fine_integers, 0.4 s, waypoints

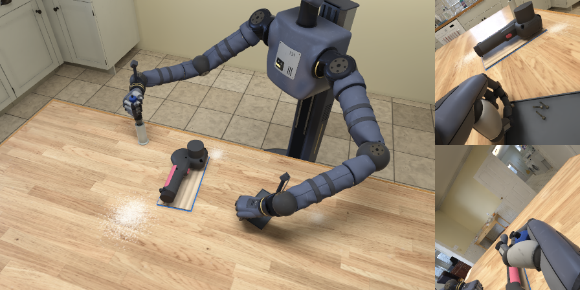R 692 -137 220, -18 98 1, 98 18 1, 0, tips 37 63 103, 20 38 71, 5 37 71, -10 35 69, -23 34 68. L 542 343 22, -10 -19 -98, -62 78 -8, 0, tips 18 -40 106, 20 -52 108, 7 -45 63, -11 -43 56, -22 -41 51. Base. Camera 992 856 1016, -38 -60 -70, -84 53 0
69229,-13745,21957,-10632,-12860,-10862,0,3725,6342,10291,2020,3807,7095,536,3660,7053,-969,3457,6935,-2331,3374,6839,54204,34252,2158,9629,-28126,2150,0,1774,-3951,10589,1982,-5164,10786,666,-4508,6304,-1051,-4251,5602,-2160,-4127,5125,0,0,0

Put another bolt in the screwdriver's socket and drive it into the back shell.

69296,-13892,25649,-10809,-12957,-10642,0,3326,7399,9701,1907,4227,5200,546,4382,4961,-868,4260,4736,-2268,4002,4647,53798,31886,3679,12236,-26287,2124,0,2037,-5257,9689,2179,-3951,9963,665,-4466,6302,-985,-4186,5649,-2079,-4047,5218,11,-1,-2
